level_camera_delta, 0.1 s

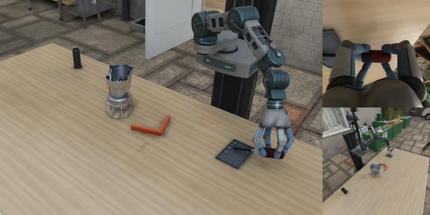R 430 818 984, 1 88 -47, 6 -47 -88, 49, tips 0 -34 156, 33 0 156, 0 34 156, -33 0 156. Base. Camera 888, 2 54 84, 100 -3 0

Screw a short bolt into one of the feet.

R495503503503499498485t500524490i462491479m499467483r540491476
